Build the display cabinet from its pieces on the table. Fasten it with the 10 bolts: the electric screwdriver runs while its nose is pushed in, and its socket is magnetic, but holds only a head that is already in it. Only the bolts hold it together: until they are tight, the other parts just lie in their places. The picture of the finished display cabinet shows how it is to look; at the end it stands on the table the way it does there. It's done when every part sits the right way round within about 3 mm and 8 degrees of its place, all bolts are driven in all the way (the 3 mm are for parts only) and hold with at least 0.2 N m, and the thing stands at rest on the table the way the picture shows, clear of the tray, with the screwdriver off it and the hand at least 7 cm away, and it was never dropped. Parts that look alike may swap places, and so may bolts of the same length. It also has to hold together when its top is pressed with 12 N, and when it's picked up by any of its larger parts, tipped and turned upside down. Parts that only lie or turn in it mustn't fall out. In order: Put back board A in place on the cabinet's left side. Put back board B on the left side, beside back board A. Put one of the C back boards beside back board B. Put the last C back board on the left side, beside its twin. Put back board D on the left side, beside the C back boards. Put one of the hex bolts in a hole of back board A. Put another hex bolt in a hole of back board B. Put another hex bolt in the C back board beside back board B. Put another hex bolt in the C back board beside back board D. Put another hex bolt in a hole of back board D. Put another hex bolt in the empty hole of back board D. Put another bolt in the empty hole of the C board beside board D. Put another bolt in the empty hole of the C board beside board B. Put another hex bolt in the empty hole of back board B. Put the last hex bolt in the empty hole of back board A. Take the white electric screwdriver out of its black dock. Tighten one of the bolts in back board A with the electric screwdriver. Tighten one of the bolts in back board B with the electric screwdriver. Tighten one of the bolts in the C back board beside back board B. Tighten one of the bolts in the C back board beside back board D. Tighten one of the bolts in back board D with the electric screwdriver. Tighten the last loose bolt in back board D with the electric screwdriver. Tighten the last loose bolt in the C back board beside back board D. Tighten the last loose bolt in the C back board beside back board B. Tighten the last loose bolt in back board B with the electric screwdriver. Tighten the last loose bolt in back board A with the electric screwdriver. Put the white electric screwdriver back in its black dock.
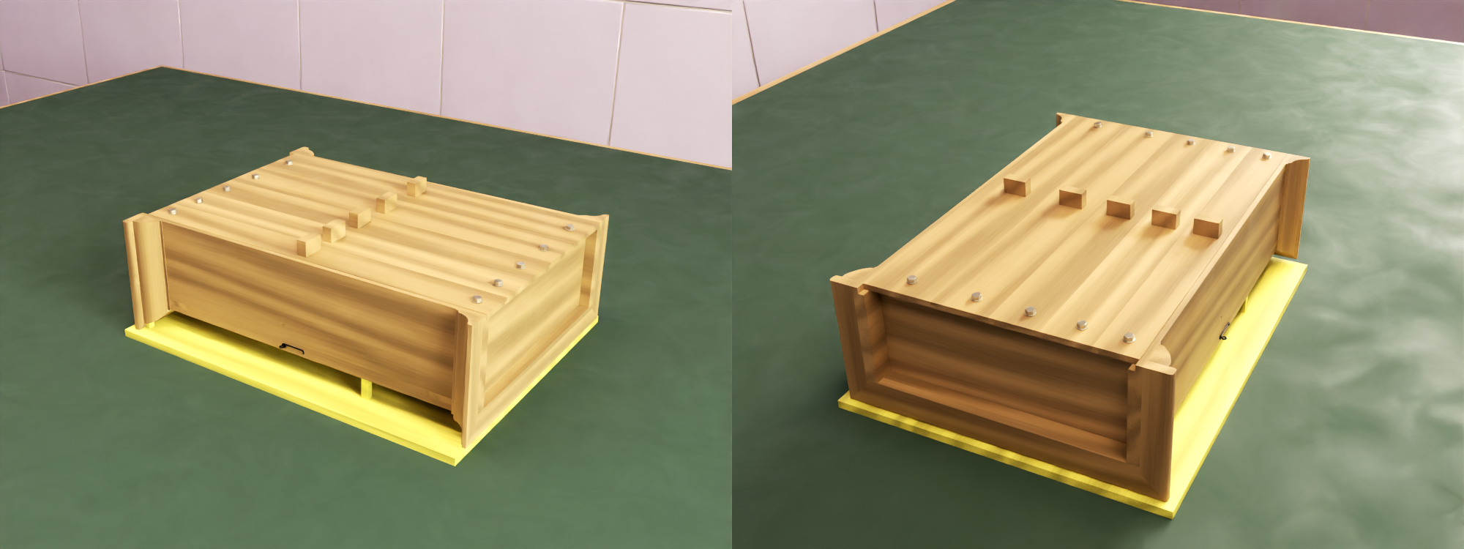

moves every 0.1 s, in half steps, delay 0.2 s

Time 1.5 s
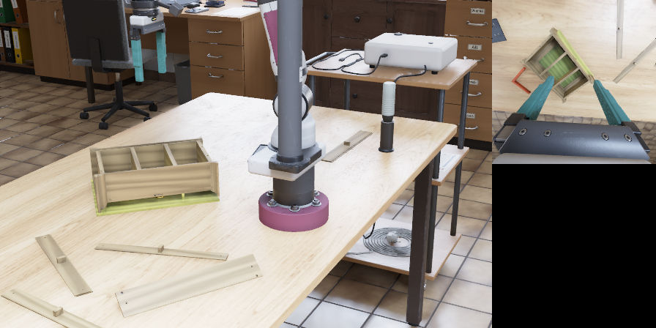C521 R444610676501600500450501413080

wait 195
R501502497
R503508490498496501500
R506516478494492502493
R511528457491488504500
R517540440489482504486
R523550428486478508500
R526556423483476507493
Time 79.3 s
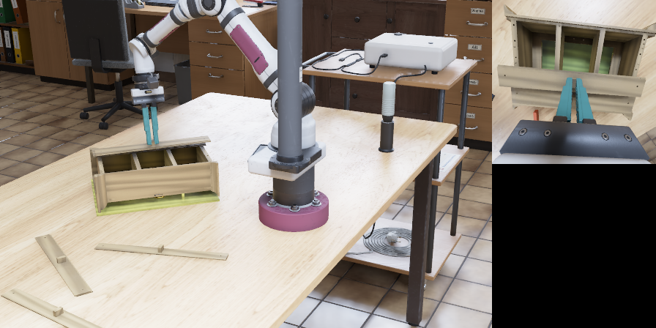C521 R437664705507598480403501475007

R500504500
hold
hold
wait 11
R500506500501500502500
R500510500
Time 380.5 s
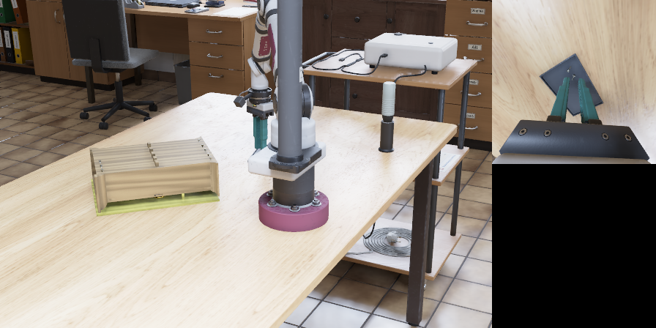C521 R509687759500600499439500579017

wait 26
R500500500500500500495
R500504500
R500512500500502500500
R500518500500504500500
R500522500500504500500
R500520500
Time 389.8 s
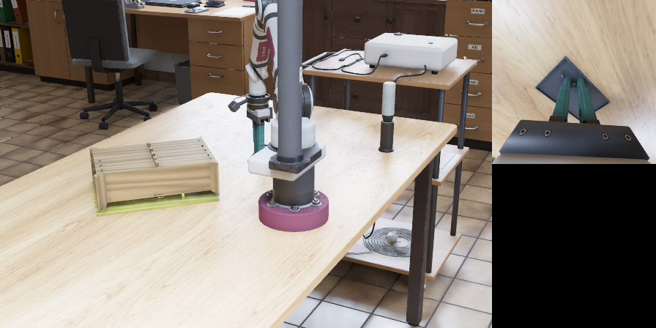C521 R508692761500600500458500591013

hold
R500500500500500500487
hold
hold
hold
hold
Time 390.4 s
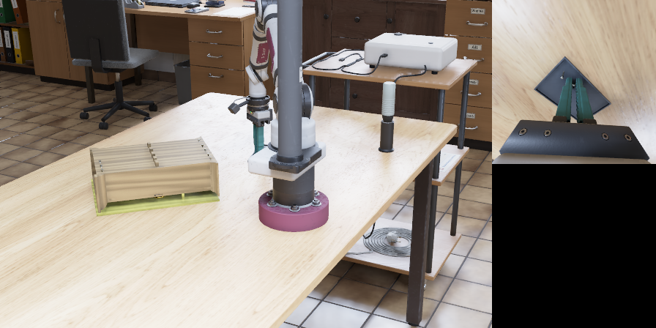C521 R508693761500600500458500591006

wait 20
R500498500
R499494498
R492486497499500503500
R481474490496500506500
R464464480495500510500
R444454466493502516500
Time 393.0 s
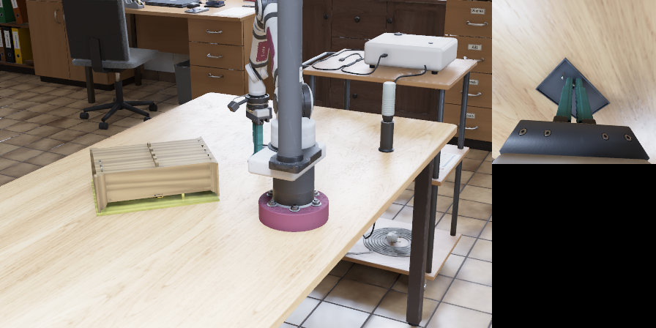C521 R507691760499600499458500591006

R429448457490502519500
R423446453489502521500
R421444452490502523500
R418442450488502524500
R418442450488500524500
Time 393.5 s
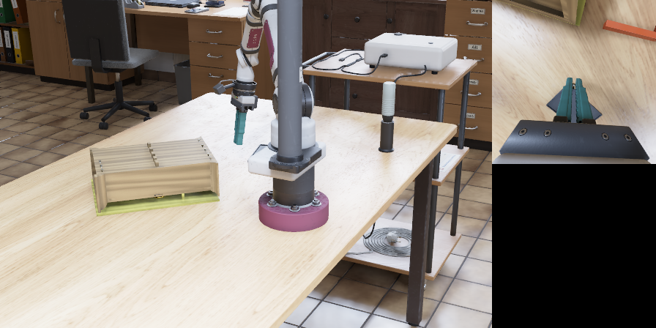C521 R491678750484599493460500592006

R419444452488500524500
R418450450488502524500
R410460447488502524500
R406470447489502526500
R406478442489502528500
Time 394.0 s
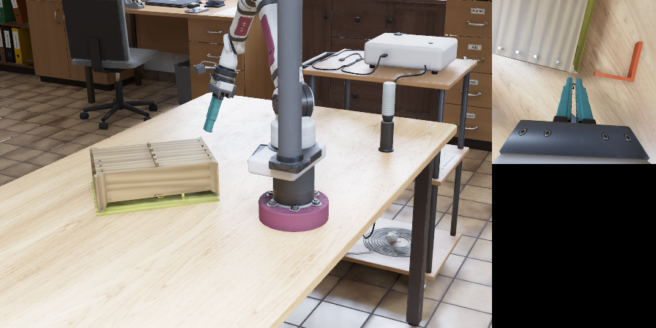C521 R470664737465593485461500592006

R408484442489502528500
R406486442489502528500
R406488442488502529500
R406492442488502529500
R406496442489502528500
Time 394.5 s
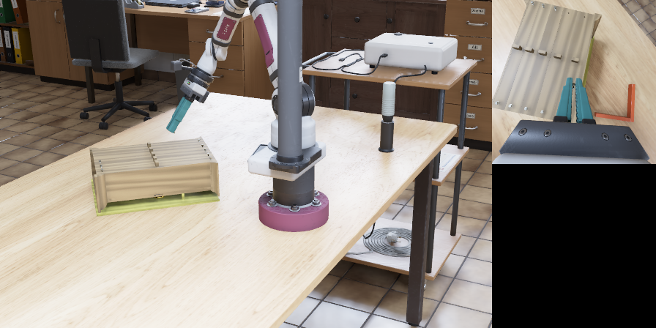C521 R445659722445581478463500593006

R408504442489502528500
R413510444491504527500
R417512449492504524500
R429512457493502520500
R452510470495500515500
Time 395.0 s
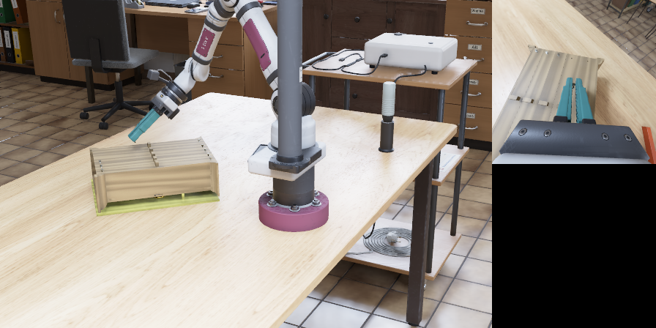C521 R421660707428564472465500594006

R471506481497500510500
R488504492498502505500
hold
hold
R500500500
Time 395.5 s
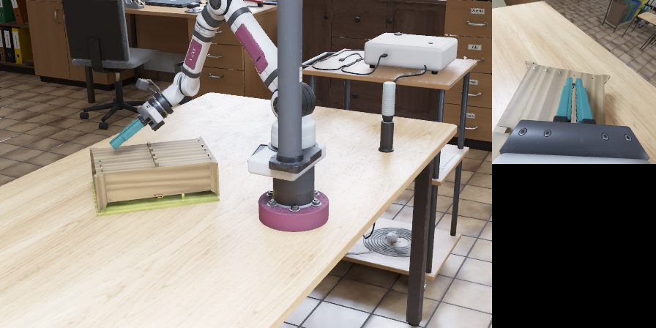C521 R412661701422555471466500594006

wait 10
R497500499
R485500495
R473500491
R466502490
R465506488
R470510488
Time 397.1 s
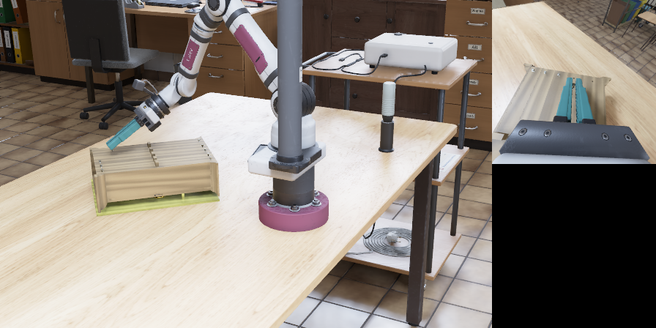C521 R409662700422556471465501594006

R475514491
R485512495
R495510498
R498506501
R498504501
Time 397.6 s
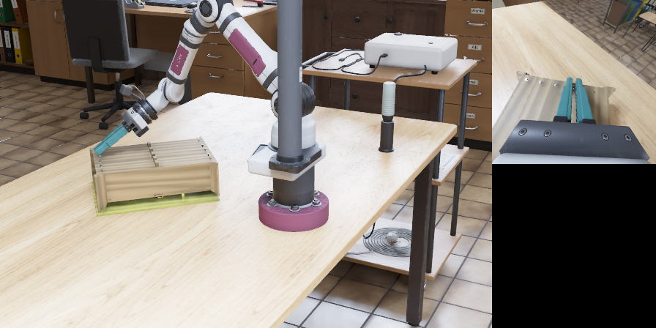C521 R401664697422555471465501594006

R498502501
hold
R497500499
R497500499501498502500
R500502500500498504500
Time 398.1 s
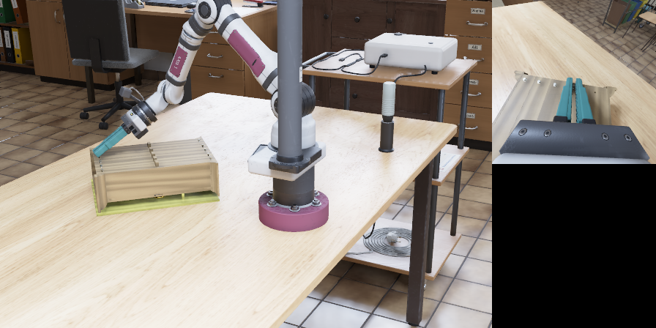C521 R401665697422555471465500594006

R500502500497500508500
R501502502495502510500
R501500502497500510500
R501500502497500510500
R501500502497500508500
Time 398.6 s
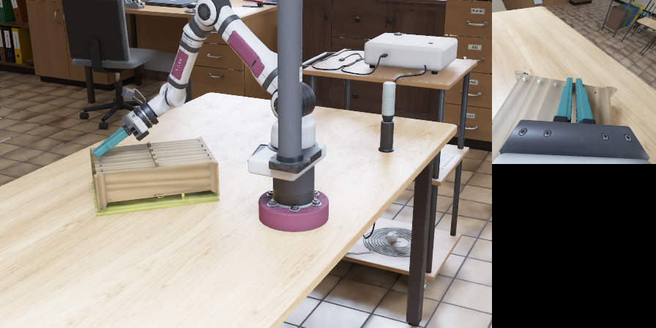C521 R401665697419551470465500594006

R500502500497500508500
R500502500497500510500
R501502502497502510500
R501502502497500508500
R501502502498500507500
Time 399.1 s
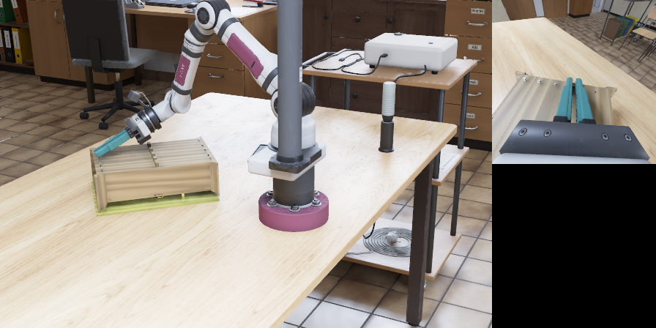C521 R401665697416543468465500594006

R500502500500500506500
R498502501
R498502501500500500500
hold
hold
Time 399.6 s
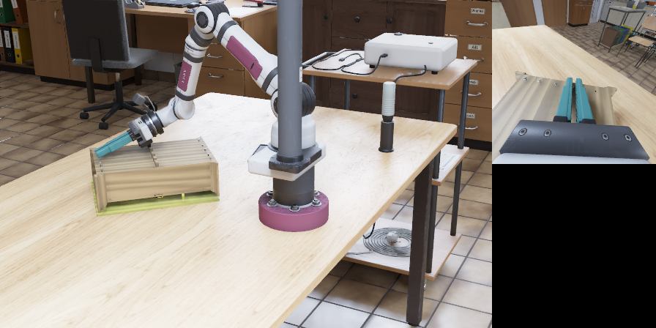C521 R402666697413537467465500594006

hold
R498500501500500500514
R498500501500500500507
hold
hold
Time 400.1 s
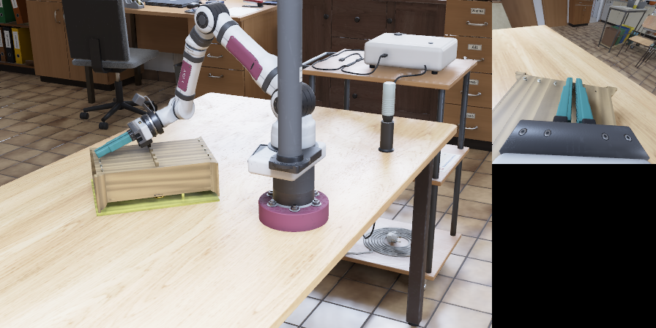C521 R402666697413537467465500594006

hold
hold
hold
hold
hold
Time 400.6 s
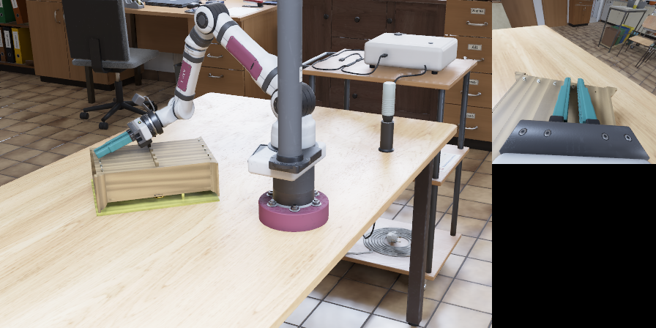C521 R401666698413537467465500594013

hold
hold
hold
hold
hold
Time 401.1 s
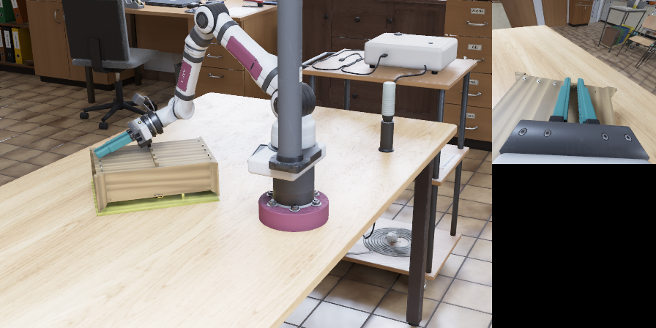C521 R401666698413537467465500594013

hold
hold
hold
hold
hold
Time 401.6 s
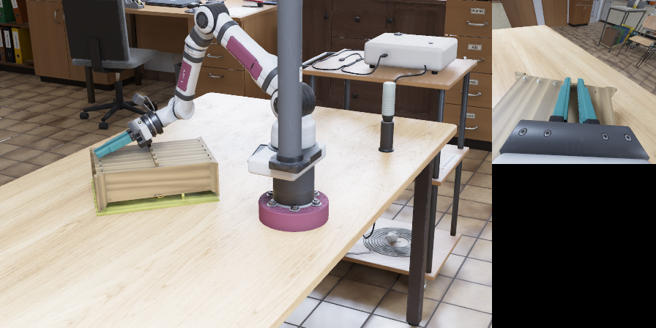C521 R401666698413537467465500594013

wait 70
R503496501
R505488502503498501500
R513480506509494501500
R521476511514490499500
R533478517522486500500
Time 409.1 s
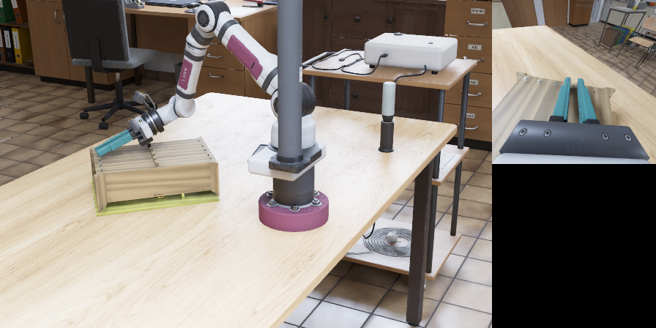C521 R402664698413537467464499593013

R540484521528482500500
R545490521530478499500
R546492525532476498504
R545492527532476500500
R544494526532476500500
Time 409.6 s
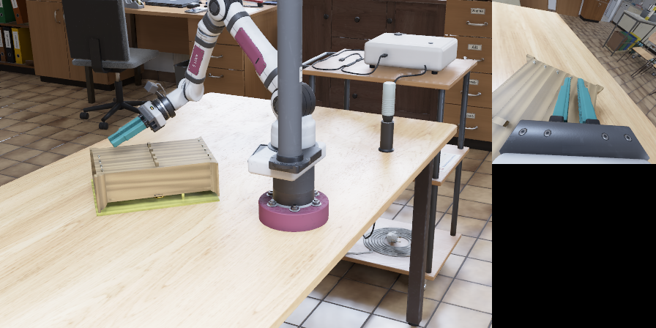C521 R412659703419545464450478584013

R546494523530476499497
R546492523530476499500
R544492526530474499500
R544496526530474499500
R548498524530474499500
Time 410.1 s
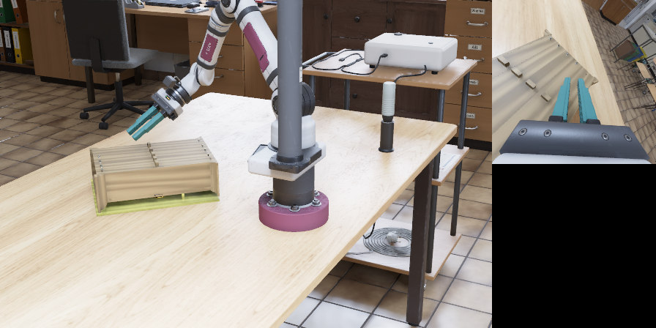C521 R424657709426556461435457562014

R548500524530474499500
R546502525530474499500
R546504523530472499504
R546504523527472498500
R546506523527472498500
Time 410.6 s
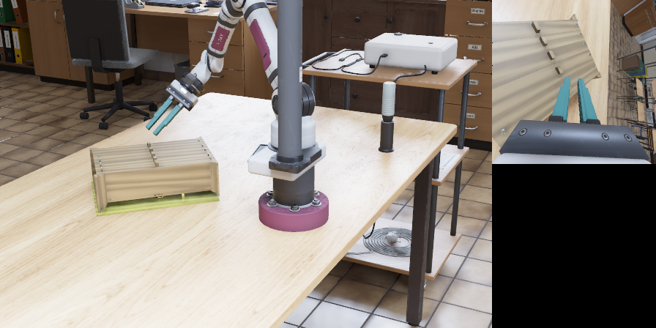C521 R437656716435566462424444531014

R546506523527472498500
R544506524527472498500
R546506523527470498500
R546506523526470496500
R546506525525470497500
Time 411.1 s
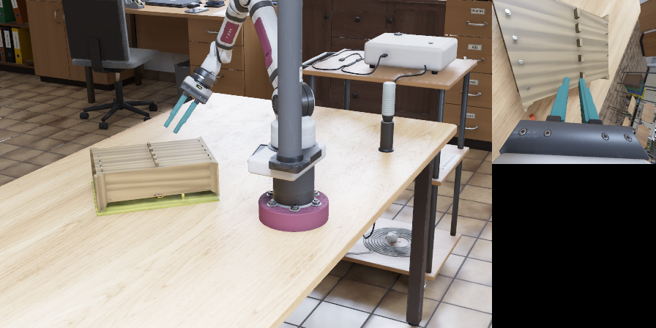C521 R449658721445576464420440496018

R547506527525470497503
R548508524525468497500
R548512524524468495500
R548516524524468495500
R548518524522468496496
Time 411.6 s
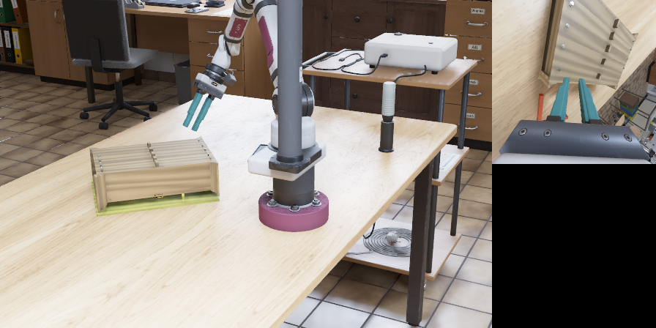C521 R462659728456584468425447461021

R546520525522468496500
R544524526522468496500
R546526525521468494506
R547528527520468492500
R548528529520468492500
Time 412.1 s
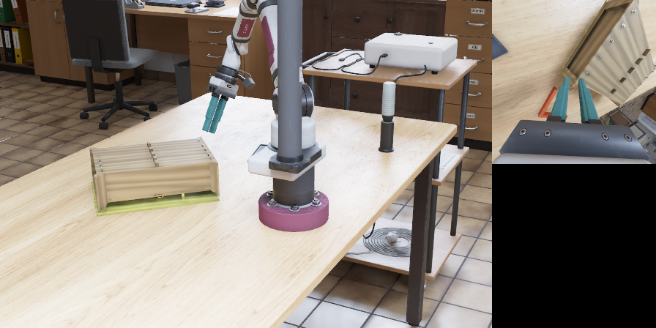C521 R474665734467591475440459431017

R549528526519466493500
R550528523519466493500
R550528523519466493500
R550528523518466491500
R547530522516466492500
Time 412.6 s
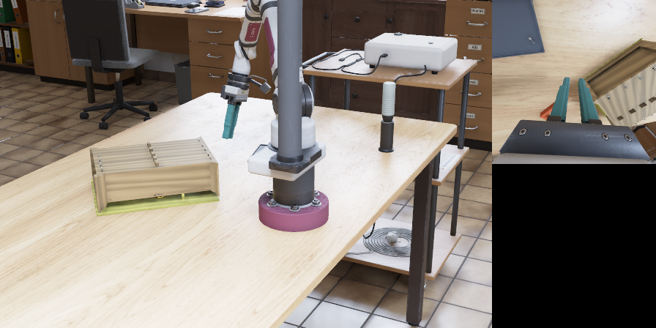C521 R488673741479596483463476410017

R548530524515466490500
R546530525515466490500
R544530526515466490500
R544528524515466488500
R543526522513466489500
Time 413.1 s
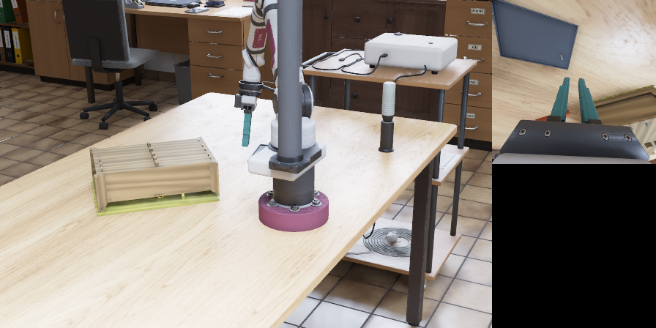C521 R501681747490599491492491401017

R542524520511470489500
R532520515508478493500
R521512509507486495500
R510506505505492496500
hold
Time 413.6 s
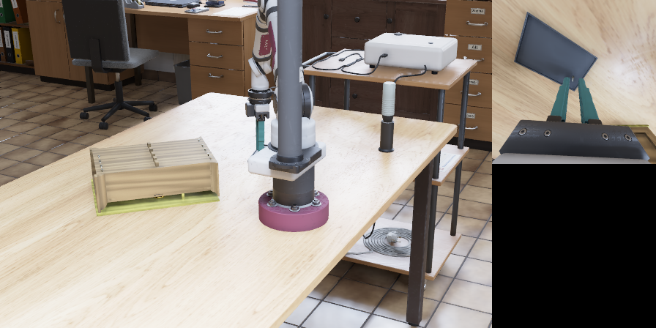C521 R511687752499600499518499402017

hold
hold
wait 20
R500502500500500500495
R498508501
R498516501500502500500
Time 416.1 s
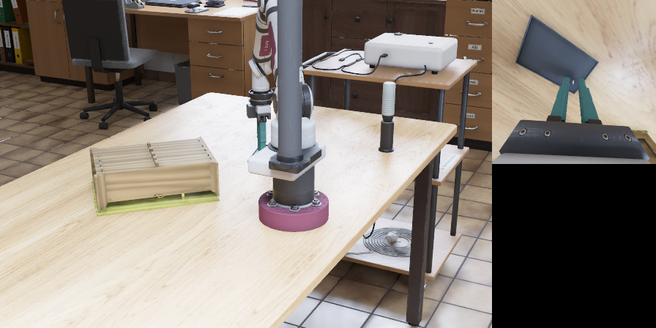C521 R512687753501600501520501402017

R498522501
R500522500
R500516500
R500510500
R500506500
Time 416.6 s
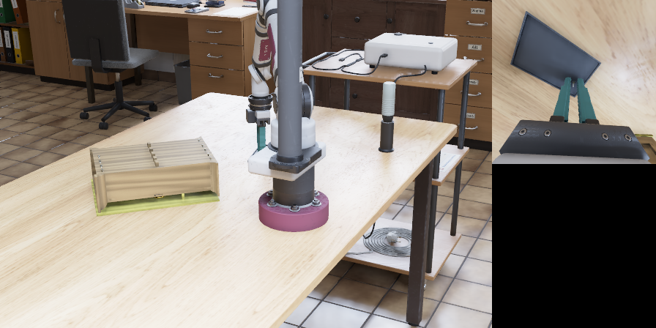C521 R511691753501600500519500402012

R500504500
hold
hold
R500500500500500500488
hold
hold
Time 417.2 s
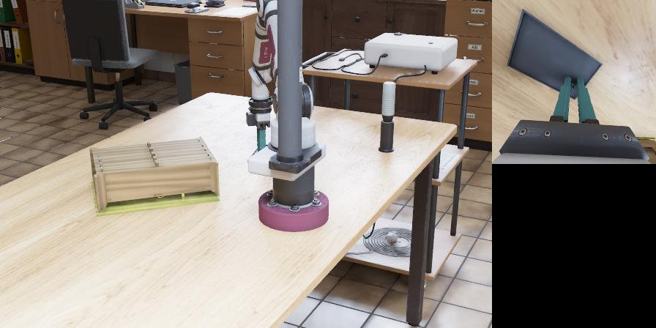C521 R511693753501600501519500402012

hold
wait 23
R498498501
R498494501
R495486498
R483474496500494496500
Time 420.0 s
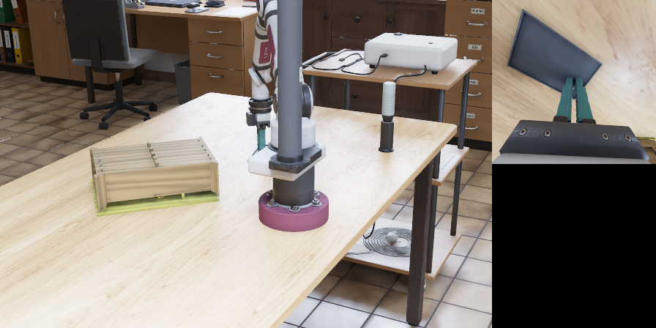C521 R511693753501600501519500402006

R465464492501488491500
R445454487503482486500
R429448483504478483500
R421444479503474481500
R418442478505474481500
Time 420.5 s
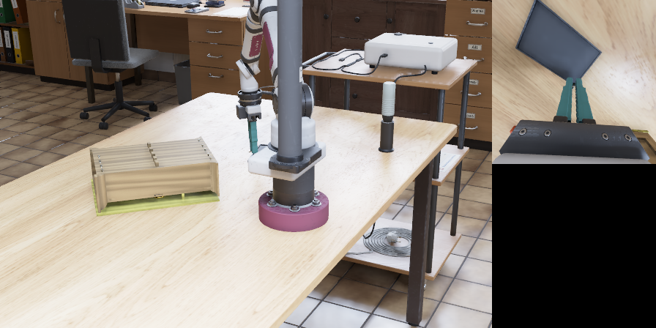C521 R504685751507600503527501404006

R418440478508474482500
R418442476508474482500
R415448475508472482500
R414456472508472482500
R411468466510472483500
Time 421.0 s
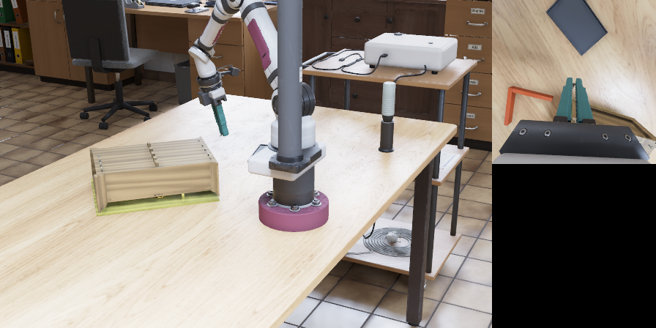C521 R483669746523596513549501413006

R412478462512470482500
R413486459515470483500
R414490456515470483500
R413492455516470485500
R410492452518470486500
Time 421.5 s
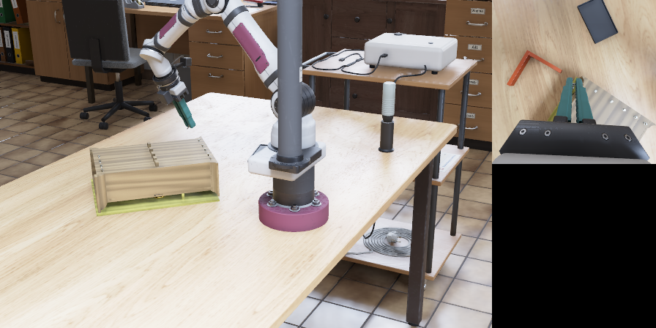C521 R460661737533589532570499429006

R410492452518468486500
R411494449519468488500
R414498446519470488500
R416504440520470490500
R416510439522468491500
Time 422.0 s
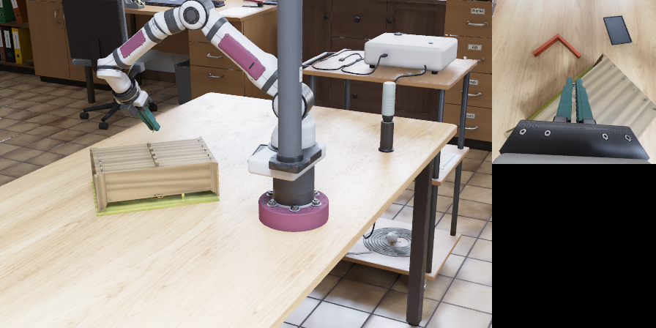C521 R437658724532577555587499451006

R418514438522468491500
R423514442521470494500
R435514448517474495500
R453512463512482497500
R472510477506488500500
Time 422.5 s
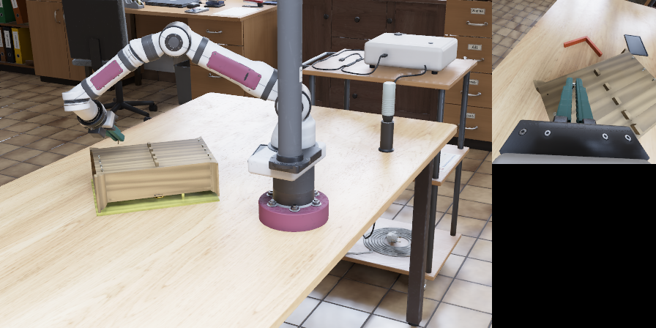C521 R415660708520561577597498475006

R487506490
R497502497502498499500
hold
hold
hold
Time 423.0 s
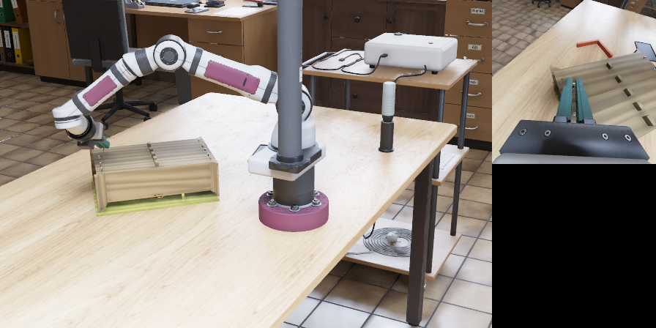C521 R408661702514555582599498485006

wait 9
R493502509
R487502520
R481504529
R479508530
R480510525
